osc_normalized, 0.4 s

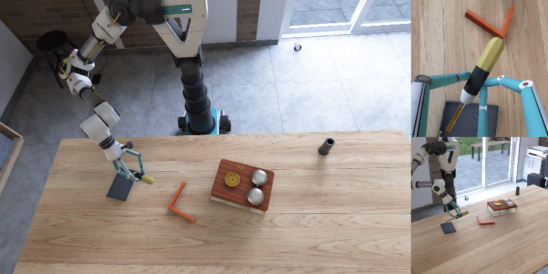R 550 -219 837, 37 37 -85, 84 -52 14, 18, tips 0 -24 199, 4 11 195, -4 11 195. Base. Camera 908 167 1808, -49 -9 -86, -2 100 -9

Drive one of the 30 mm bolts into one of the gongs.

[-0.068, 0.008, -0.054, 0.031, 0.261, 0.137, 0.81, 0.000, 0.000, 0.000, 0.000, 0.000, 0.000, 0.000, 0.000, 0.000, 0.000, 0.000, 0.000]
